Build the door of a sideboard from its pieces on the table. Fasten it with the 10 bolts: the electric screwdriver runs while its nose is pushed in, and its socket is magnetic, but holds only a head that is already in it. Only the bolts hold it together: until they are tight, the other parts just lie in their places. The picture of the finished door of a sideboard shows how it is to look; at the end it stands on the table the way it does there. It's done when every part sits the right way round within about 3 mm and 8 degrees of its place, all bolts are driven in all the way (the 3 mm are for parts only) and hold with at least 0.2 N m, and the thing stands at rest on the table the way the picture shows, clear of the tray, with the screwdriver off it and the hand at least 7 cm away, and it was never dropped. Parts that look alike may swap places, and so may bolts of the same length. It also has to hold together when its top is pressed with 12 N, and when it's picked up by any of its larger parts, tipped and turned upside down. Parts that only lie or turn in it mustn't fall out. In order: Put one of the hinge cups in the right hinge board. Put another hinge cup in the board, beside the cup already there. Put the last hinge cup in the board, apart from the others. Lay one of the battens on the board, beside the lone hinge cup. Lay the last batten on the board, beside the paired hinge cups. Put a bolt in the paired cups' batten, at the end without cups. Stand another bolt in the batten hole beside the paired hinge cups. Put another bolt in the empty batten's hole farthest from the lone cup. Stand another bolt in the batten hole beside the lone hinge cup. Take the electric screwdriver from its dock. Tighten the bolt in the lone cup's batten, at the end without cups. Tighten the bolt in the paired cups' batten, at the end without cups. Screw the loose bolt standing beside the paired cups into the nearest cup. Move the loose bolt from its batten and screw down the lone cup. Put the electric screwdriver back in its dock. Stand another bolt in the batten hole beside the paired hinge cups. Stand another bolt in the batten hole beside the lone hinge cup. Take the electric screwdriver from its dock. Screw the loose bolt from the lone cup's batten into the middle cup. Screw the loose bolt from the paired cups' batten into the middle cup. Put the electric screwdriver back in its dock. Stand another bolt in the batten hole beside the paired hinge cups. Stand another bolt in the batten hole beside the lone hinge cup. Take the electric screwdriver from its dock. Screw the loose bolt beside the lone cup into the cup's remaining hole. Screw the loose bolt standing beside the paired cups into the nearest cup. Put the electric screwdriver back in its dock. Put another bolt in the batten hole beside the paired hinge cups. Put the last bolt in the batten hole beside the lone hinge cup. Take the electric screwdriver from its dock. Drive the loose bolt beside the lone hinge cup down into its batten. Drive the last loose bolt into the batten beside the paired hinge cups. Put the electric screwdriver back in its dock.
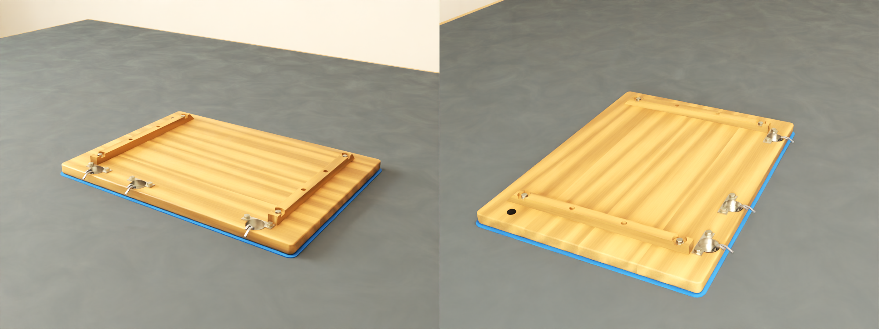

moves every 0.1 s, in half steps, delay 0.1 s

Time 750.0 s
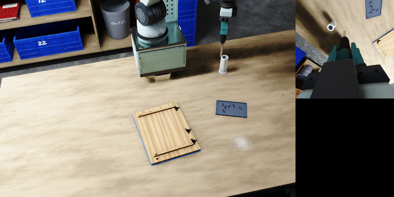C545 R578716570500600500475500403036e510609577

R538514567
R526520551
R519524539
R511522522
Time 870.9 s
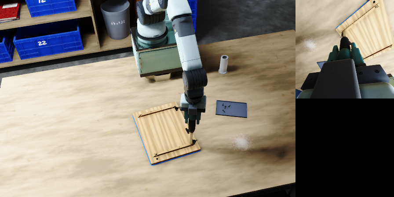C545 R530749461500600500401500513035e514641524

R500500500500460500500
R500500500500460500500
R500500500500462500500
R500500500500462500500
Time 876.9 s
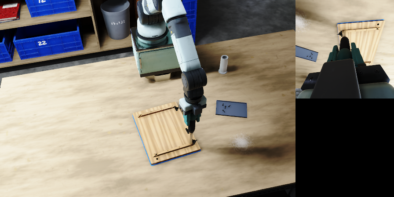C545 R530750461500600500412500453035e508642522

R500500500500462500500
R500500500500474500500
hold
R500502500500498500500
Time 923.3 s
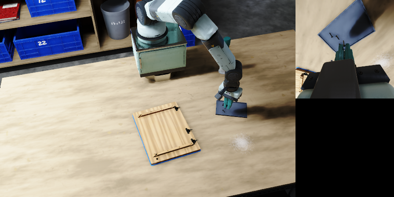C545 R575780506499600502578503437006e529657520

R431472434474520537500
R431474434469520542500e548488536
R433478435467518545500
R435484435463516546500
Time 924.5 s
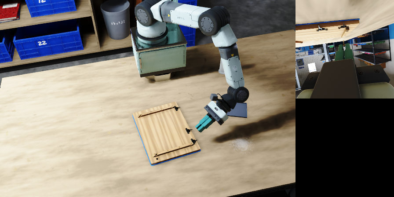C545 R536774468422545456550501413006e556677531

R464526461483498525500
R475528471493498514500
R483526481
R491520490
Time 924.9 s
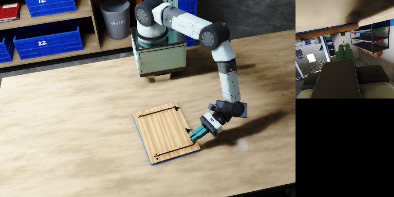C545 R530779460417528452550500414006e558694530

R497512497
hold
hold
hold
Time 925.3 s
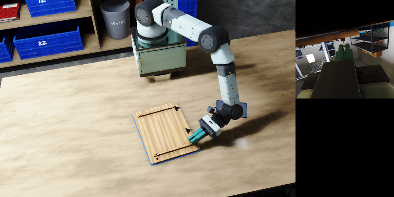C545 R529781459417528451551500414006e557697529

hold
hold
hold
R500500500498500500500
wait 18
R499502502
R499504504
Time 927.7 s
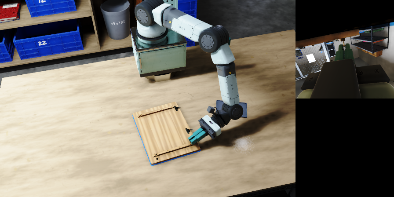C545 R529781459417527451551499414006e557698529

R500506502
R500506500
hold
R500504500
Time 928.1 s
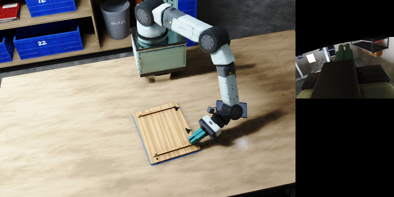C545 R529782460417527451551499414006e557698529

R500504500
R500504500
hold
R500502500
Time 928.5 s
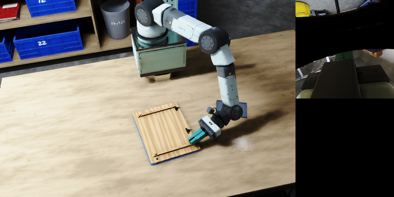C545 R529783460417527451551499414006e557699529

R500502500
R500504500
hold
R500502500
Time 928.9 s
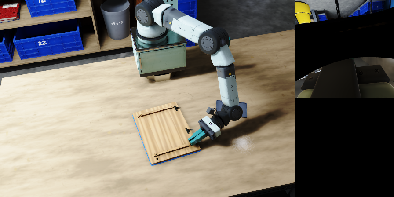C545 R529784460417527451551499414006e557700529

R500502500
R500504500
hold
hold
hold
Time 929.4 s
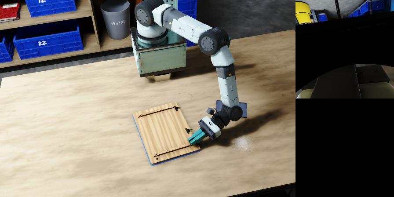C545 R529784460417527451551499414006e557700529

hold
hold
hold
hold
R500502500
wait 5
Re517506519
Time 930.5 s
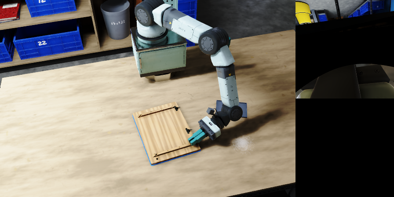C545 R529784460417527451551499414006e557700529

hold
hold
R500500500
hold
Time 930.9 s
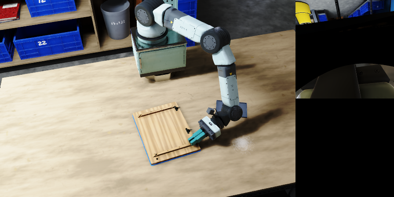C545 R529784460417527451551499414006e559701531

hold
R500500500500500500514
R500500500500500500512
hold
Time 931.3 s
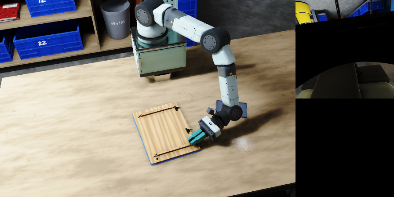C545 R529784460417527451551499414017e559701531

hold
hold
hold
hold
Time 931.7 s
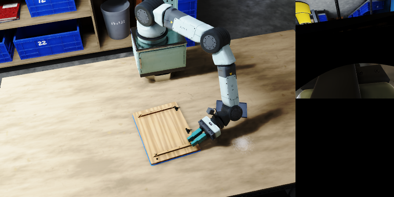C545 R529784460417527451551499414018e559701531

hold
hold
hold
hold
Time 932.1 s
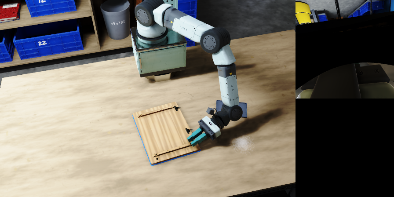C545 R529784460417527451551499414018e559701531

hold
hold
hold
hold
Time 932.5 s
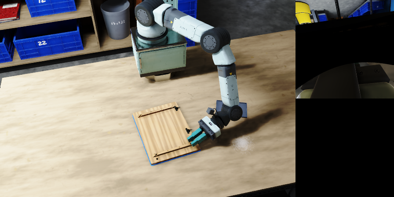C545 R529784460417527451551499414018e559701531

hold
hold
hold
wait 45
R502492501
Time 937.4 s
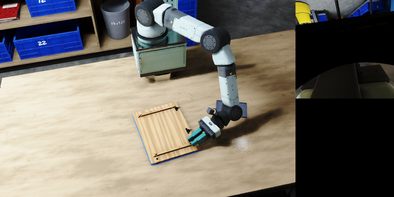C545 R529784460417527451551499414018e559701531

R505482503
R514470507501500498500
R522462515503500493493
R534462529505500478500
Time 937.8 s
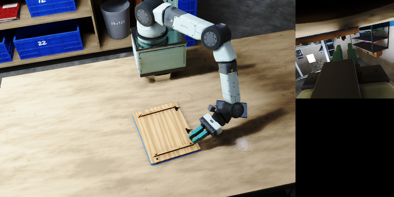C545 R531779461418529451551499414018e560697532

R540470540509504459500
R545478545504510448500
R545486543499516445500
R543492541495522446500
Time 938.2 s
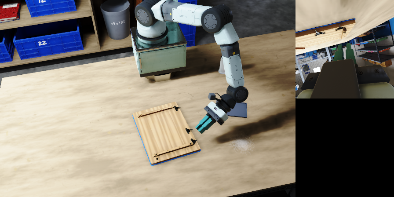C545 R539774469428553455545487412011e559677535

R540494538493526446500
R540498538493530446500
R538502538496532448500
R540504540498534449500
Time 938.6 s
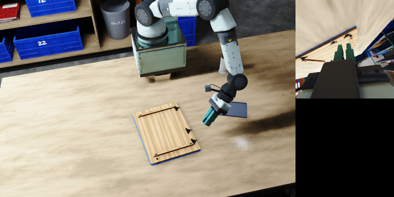C545 R548773477446576464518469407011e554662536

R540506540501536452500
R543506541501540452500
R540508540502540454500
R543508541504542456500
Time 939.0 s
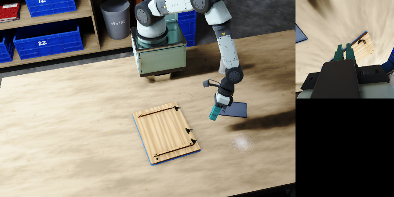C545 R557774486468591475482469407011e548653536

R545510541507544459500
R545510541509546461500
R545514543512548462500
R545516543511548467500
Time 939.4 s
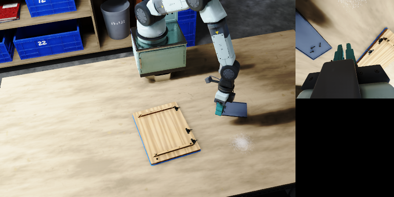C545 R566776495490599487445483418011e542649534

R545518543510548473500
R545520541508546482500
R541522536506542490500
R532526530503528497500
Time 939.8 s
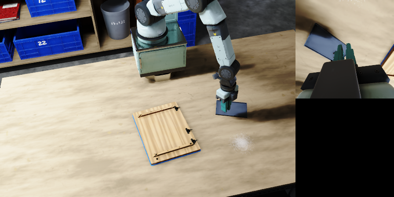C545 R575780503503600494419499441011e542650533

R524528523500514500500
R514522515
R506518507
R500510500
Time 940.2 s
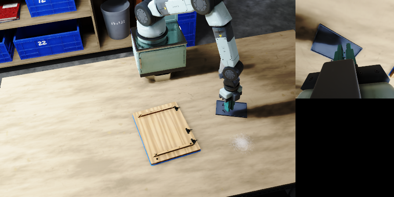C545 R579785507503600494414499449011e548654536

hold
hold
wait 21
R500500500502500500500
R495500505507500503500
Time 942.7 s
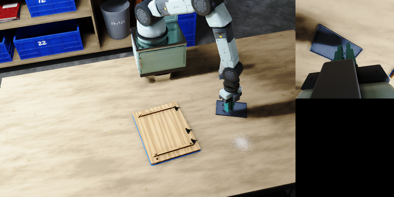C545 R580786507503600494414500449011e549655535

R488502509512500509500
R483502514527500518500
R481504517538500524500
R481506515545500526500
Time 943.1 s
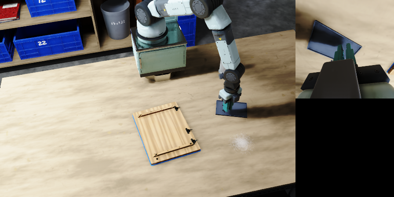C545 R578787509497600504414499449011e546657532

R481510517545500526500
R485514514533500519500
R488518511524500513500
R493516506512500507500
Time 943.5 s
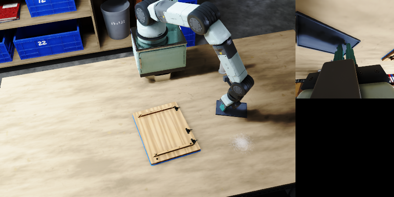C545 R574789513479592534414500449011e544673522

R498510500
hold
R500500500500500500489
hold
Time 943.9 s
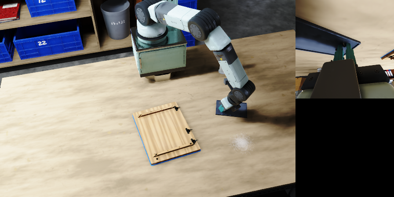C545 R573790513477590537414500449011e545675522

hold
hold
hold
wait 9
R500496500
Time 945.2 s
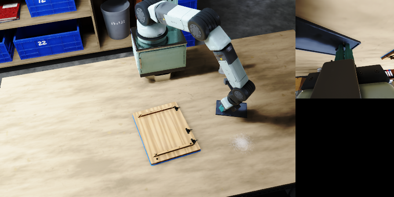C545 R573790513477590537414500449006e545675522

R500492500
R501488496
R500488492
R500498492
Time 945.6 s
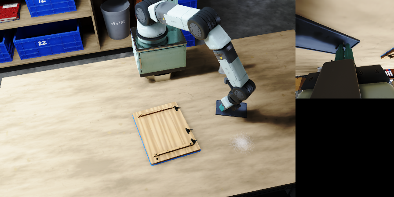C545 R573789513477590537414500449006e544674522

R499510494
R499514496
R500510498
hold
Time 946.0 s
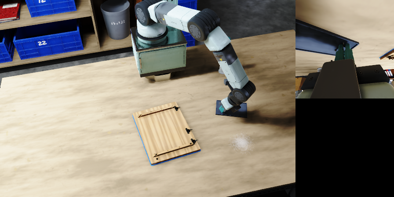C545 R573790511477590538414500449006e544675521

R500500500500500500515
R500500500500500500504
hold
R500500500
